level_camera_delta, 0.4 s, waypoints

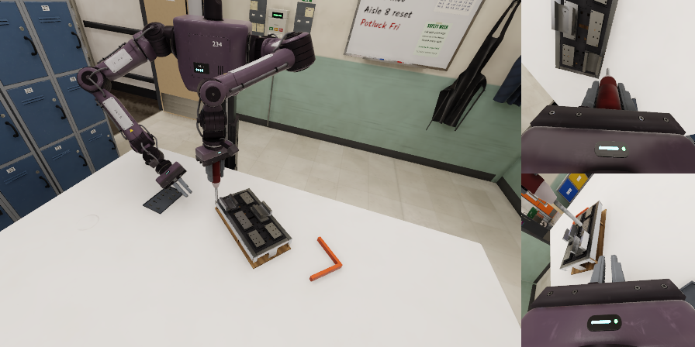R -237 660 700, 74 43 -52, -67 51 -54, 10. L -111 514 639, 1 100 0, -73 0 -68, 33. Base. Camera 753, 5 61 79, 100 -9 0

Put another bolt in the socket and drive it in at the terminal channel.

R470513509560534494500 L582503464499540500490 B500500500
